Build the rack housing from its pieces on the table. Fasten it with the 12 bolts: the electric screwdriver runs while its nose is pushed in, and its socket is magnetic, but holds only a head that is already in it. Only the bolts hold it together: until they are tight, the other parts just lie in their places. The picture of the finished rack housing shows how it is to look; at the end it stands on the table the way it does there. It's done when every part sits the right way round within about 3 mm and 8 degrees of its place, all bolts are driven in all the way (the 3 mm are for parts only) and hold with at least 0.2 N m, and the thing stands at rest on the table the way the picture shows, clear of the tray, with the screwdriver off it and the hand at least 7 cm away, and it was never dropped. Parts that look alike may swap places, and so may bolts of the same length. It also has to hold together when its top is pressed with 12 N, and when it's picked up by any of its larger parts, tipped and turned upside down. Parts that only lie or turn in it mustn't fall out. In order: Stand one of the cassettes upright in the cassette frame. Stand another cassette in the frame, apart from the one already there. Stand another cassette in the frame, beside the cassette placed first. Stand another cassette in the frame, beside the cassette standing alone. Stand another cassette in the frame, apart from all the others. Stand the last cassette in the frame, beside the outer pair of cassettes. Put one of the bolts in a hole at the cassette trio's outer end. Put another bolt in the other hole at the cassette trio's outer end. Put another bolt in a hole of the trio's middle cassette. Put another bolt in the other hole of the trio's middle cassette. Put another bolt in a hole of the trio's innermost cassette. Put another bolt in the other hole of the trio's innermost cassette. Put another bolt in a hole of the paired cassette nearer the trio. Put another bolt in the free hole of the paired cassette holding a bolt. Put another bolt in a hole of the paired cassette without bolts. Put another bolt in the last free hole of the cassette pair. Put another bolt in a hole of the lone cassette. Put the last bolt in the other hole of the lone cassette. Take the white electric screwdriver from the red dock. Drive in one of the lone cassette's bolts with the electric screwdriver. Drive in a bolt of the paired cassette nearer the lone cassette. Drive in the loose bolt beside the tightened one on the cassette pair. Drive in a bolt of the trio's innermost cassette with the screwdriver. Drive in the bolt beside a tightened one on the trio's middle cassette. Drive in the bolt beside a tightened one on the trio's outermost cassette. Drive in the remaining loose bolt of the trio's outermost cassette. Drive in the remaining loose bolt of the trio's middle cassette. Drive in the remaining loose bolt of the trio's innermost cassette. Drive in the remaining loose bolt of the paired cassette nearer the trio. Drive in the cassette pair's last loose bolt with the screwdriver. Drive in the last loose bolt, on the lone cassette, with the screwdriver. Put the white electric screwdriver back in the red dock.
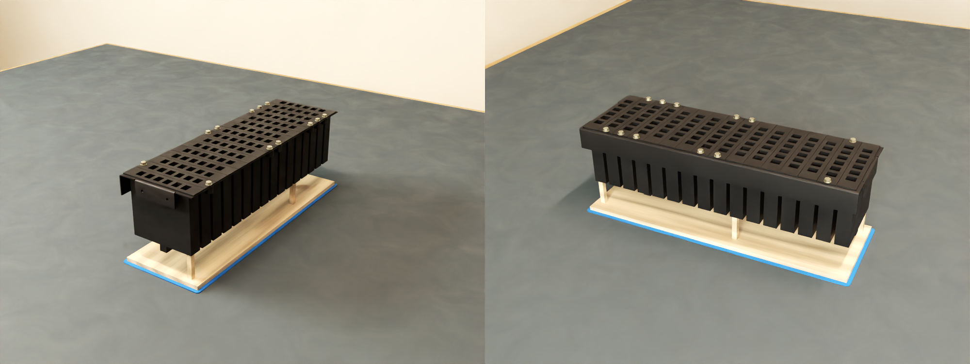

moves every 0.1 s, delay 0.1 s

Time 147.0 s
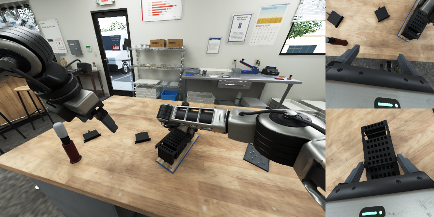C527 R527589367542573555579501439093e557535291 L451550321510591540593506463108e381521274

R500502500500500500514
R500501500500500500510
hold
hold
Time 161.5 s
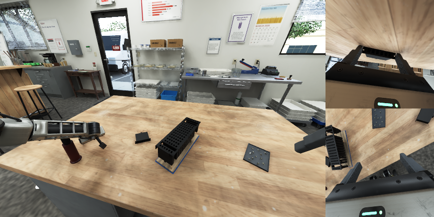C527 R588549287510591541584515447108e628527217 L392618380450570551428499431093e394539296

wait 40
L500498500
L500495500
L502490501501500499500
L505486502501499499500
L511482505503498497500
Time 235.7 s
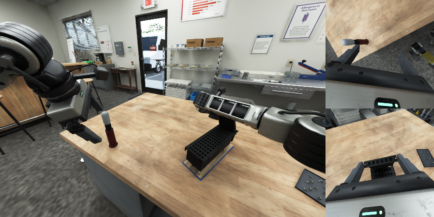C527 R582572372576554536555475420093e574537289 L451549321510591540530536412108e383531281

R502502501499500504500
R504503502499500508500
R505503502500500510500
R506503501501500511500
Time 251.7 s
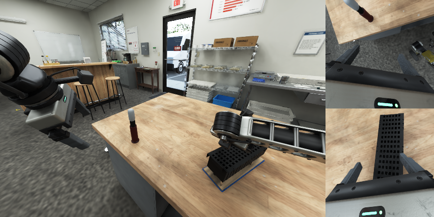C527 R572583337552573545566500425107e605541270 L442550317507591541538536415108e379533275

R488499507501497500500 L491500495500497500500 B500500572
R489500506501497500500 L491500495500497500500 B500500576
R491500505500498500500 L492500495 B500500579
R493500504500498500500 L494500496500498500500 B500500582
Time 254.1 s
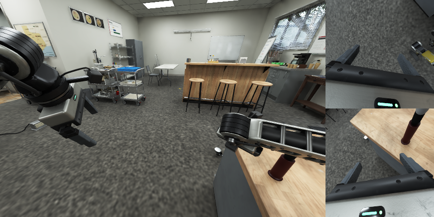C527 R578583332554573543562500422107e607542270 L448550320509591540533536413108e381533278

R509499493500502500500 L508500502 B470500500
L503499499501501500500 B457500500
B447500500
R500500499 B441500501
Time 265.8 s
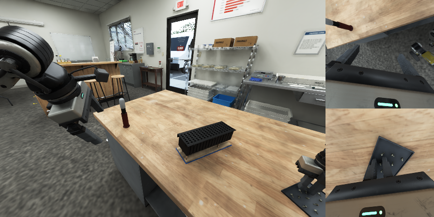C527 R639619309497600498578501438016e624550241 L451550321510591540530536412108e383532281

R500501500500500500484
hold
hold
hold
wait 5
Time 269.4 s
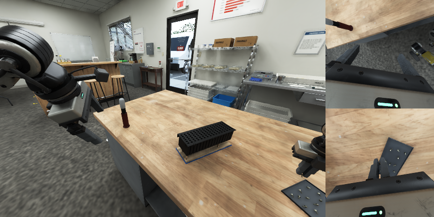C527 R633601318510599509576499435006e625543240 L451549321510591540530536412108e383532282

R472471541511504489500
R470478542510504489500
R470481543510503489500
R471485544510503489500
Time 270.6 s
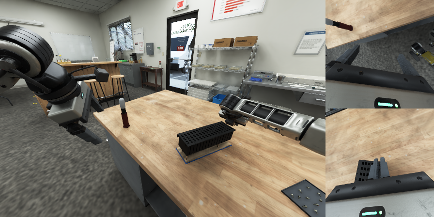C527 R596583373558568544562498421006e590541282 L451550321510591540530536412108e383532282

R480509528510503488500e445510517
R486509519508502491500
R492505513507502494500e464507505
R496505506503501497500
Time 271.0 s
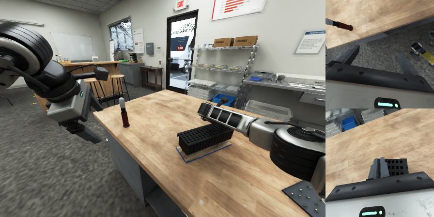C527 R587584385571550550558500418006e568544290 L451549321510591540530536412108e383532282

R498503502501500498500
hold
hold
hold
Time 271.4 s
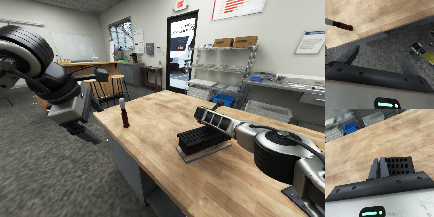C527 R586587387573546551557501418006e561547290 L451550321510591540530536412108e383532281

hold
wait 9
R500500502
R500500504
R500501504
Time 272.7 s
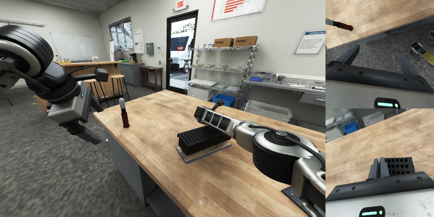C527 R586587387573546551557501418006e561547291 L451550321510591540530536412108e383532282

R500502502
R500504500
R500504499
R500503500
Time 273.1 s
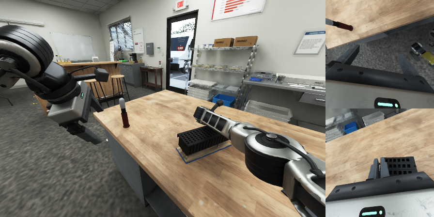C527 R586588388573546551557501418006e557548291 L451550321510591540530536412108e383532282

R500502500
hold
R499501500
R500501499
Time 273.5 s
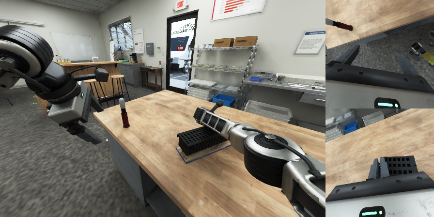C527 R586589388573546551557501418006e556549290 L451550321510591540530536412108e383532282

hold
R501500500
R502500500
R501500501
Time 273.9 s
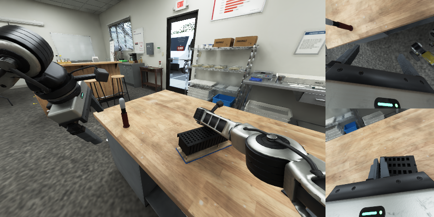C527 R586589388573546551557501418006e557549290 L451550321510591540530536412108e383532282

hold
R500500501
hold
R499500501
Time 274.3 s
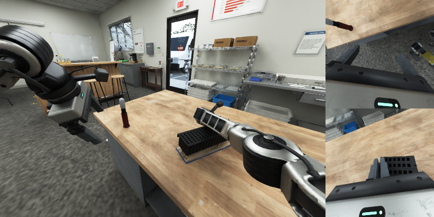C527 R586589388573546551557501418006e556549290 L451550321510591540530536412108e383532282

R499500500
R499500499
R499501499
R500501499
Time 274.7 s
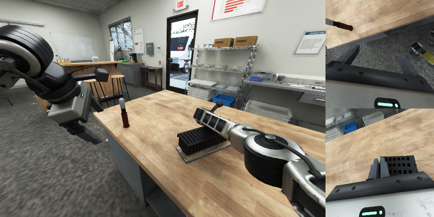C527 R586589388573546551557501418006e556549290 L451550321510591540530536412108e383532281

R501500499
R502500499
R502500500
R501501501
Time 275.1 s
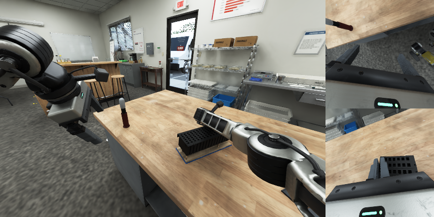C527 R586589387573546551557501418006e558549290 L451550321510591540530536412108e383532281

R499502500
hold
hold
hold
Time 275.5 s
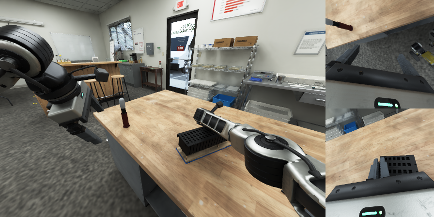C527 R586590388573546551557501418006e557549290 L451550321510591540530536412108e383532282

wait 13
R500500500500500500514
R500500500500500500508
hold
R500499500
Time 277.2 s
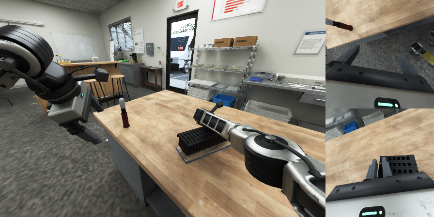C527 R586590387573546551557501418014e557549290 L451550321510591540530536412108e383532281

R499497500500500501500
R499494497500501502500
R500491493500501504504
R503489486500502507500
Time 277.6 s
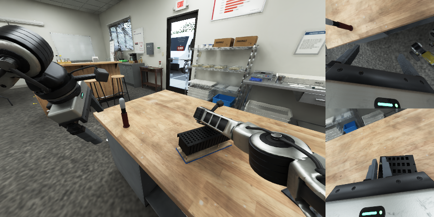C527 R585588387572547550556502417016e559548290 L451550321510591540530536412108e383532281

R507488479500504511500
R513489471500506516500
R518491464500507519503
R524494458499508519500
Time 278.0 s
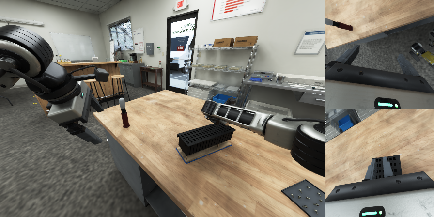C527 R589583377565560546550512414021e578540288 L451550321510591540530536412108e383532281

R527498455499509519500
R528501455498509518500
R528502456498509517500
R528504456498508515500
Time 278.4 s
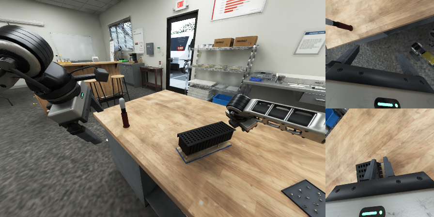C527 R600582358553576538535522409021e601536275 L451550321510591540530536412108e383532281

R529505456497508514503
R529506456497509514500
R529508456497509514500
R528510455496509513500
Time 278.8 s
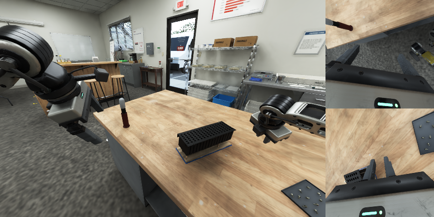C527 R612584340540587530519525405024e616537259 L451550321510591540530536412108e383532281

R527511456496509513500
R526513457496509513500
R526517458495509513500
R525521460494510514500
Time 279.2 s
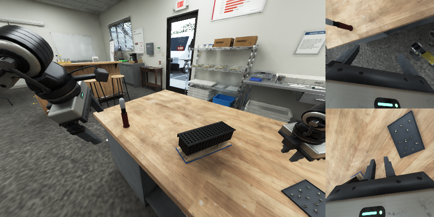C527 R623589321526594521502521402024e625539242 L451550321510591540530536412108e383532281

R524525462494511514500
R521528464494511513500
R518530467494511512500
R514530472494510511500
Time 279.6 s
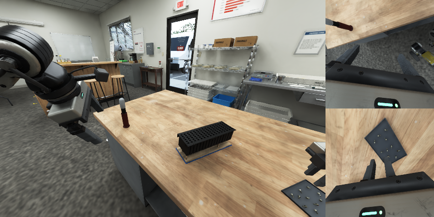C527 R633600305509599510483512402024e628541229 L451550321510591540530536412108e383532281

R510529478494508509500
R507524485495506507500
R505518491497504505500
R502511496499502502500
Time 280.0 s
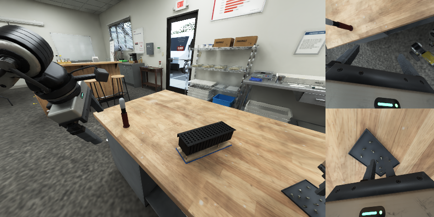C527 R637611297497600502471501404024e628544226 L451550321510591540530536412108e383532281

R500506499
hold
hold
hold
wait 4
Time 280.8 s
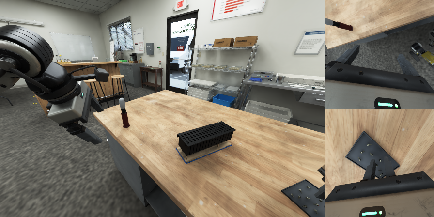C527 R637613296496600502470501404024e628545226 L451550321510591540530536412108e383532281

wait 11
R500500500500500500503
R500501500
R500502500500500500490
R500504500
R500505500500499500493
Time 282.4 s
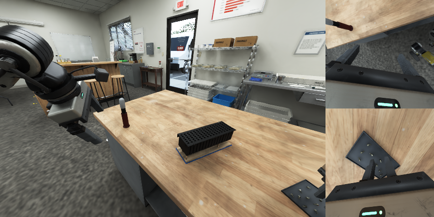C527 R637614296496600502470501404019e628545226 L451550321510591540530536412108e383532281

R500506500
R500506500
R500506500e500498503
R500506500
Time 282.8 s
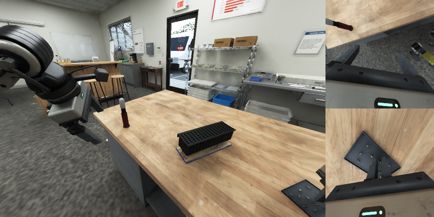C527 R637616296496600502471501404012e628545226 L451550321510591540530536412108e383532281

R500505501500499500500
R500505500500499500503
R500503500500500500500
R500502499500500500496
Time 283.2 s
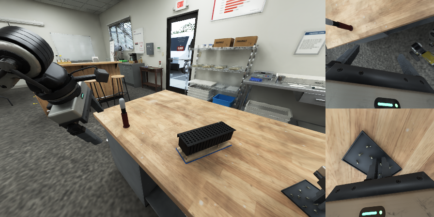C527 R637619297496600502472501404015e628545227 L451550321510591540530536412108e383532281

hold
R500502500500500500488
hold
hold
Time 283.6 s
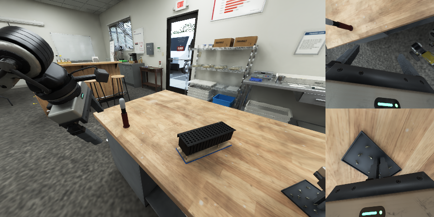C527 R637619296496600502472500404006e628545227 L451550321510591540530536412108e383532281

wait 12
R500501500
R500499500
R499497501
R496493505499498498500
R493489511498496496500
R488486520497494493500
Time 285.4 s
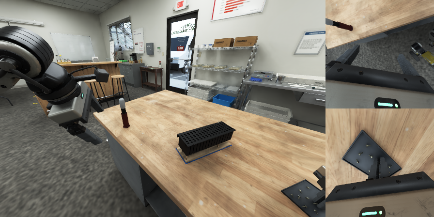C527 R636617297497600501473500404006e628545228 L451550321510591540530536412108e383532281

R483485527496492491500
R479485534496490488500
R477485538496489485500
R476484541497488483500
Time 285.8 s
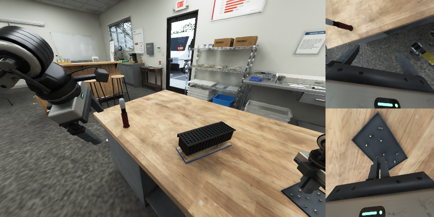C527 R630611308510599496484498401006e625545239 L451550321510591540530536412108e383532281

R476482542498487482500
R476481543499487482500
R475480544500488481500
R476480543502488480500
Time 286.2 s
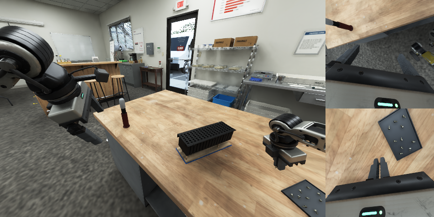C527 R619604325536593497502496400006e616543258 L451550321510591540530536412108e383532281

R476480543503488480500
R475480543504488479500e465491533
R474480543506488479500
R474480542507488479500
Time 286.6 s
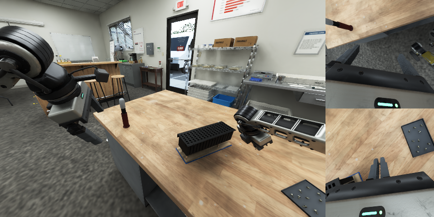C527 R609595344561579508518496402006e602540274 L451550321510591540530536412108e383532282

R475481540508489480500
R478486535507490482500
R482490529506492486500
R487496520505494490500
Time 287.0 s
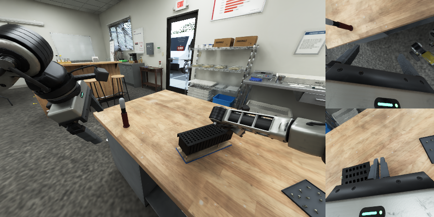C527 R599587361578556526533499405006e587539284 L451549321510591540530536412108e383532282

R491498512504496494500
R496501506502498497500
hold
R500502500
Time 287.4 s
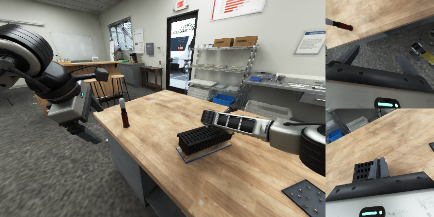C527 R594586367582546534538501408006e580541287 L451549321510591540530536412108e383532282

hold
hold
R500500500
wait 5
R500502500
R501505501
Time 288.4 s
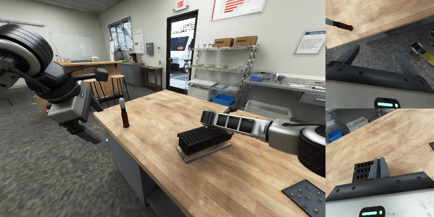C527 R594586367582546534538501408006e580541287 L451549321510591540530536412108e383532282

R501506501
R501505501
R500504500
R500504500
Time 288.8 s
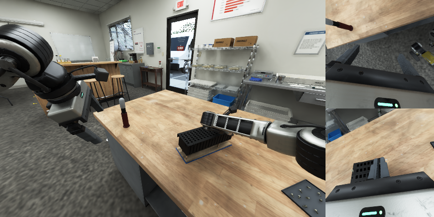C527 R595588367582546534538501408006e580542287 L451549321510591540530536412108e383532282

hold
R499504500
hold
R499504499
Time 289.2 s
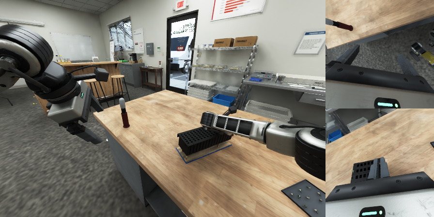C527 R595588367582546534538501408006e579542287 L451549321510591541530536412108e383532282

R500504499
R501505500
hold
R501505501
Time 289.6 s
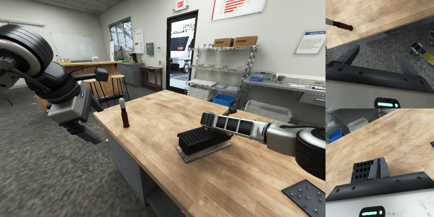C527 R595588367582545534538501408006e580542287 L451549321510591540530536412108e383532282

hold
R500505502
hold
R499506501
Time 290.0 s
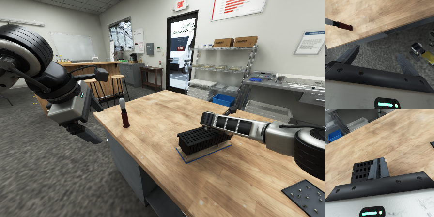C527 R595588368582546534538501407006e579542287 L451549321510591541530536412108e383532282

hold
R499506499
R500506498
hold
